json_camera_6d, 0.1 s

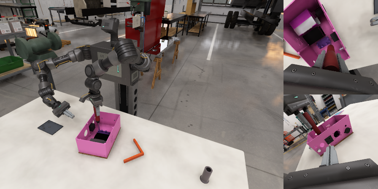R -480 150 1092, 85 50 -19, -51 64 -58, 2. L -293 115 1035, -4 86 52, -56 -45 69, 35. Base. Camera 838, 4 -85 -53
{"right": {"position": [-0.480, 0.150, 1.092], "rotation": [0.165, -0.587, -0.792, -0.507, 0.639, -0.579], "gripper": 0.002}, "left": {"position": [-0.293, 0.115, 1.035], "rotation": [-0.824, 0.262, -0.502, -0.564, -0.448, 0.694], "gripper": 0.035}, "base": [0.000, 0.000, 0.000]}

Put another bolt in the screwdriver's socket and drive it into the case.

{"right": {"position": [-0.465, 0.146, 1.089], "rotation": [0.183, -0.771, -0.610, -0.445, 0.488, -0.751], "gripper": 0.000}, "left": {"position": [-0.293, 0.118, 1.036], "rotation": [-0.825, 0.261, -0.501, -0.564, -0.451, 0.692], "gripper": 0.022}, "base": [0.000, 0.000, 0.000]}
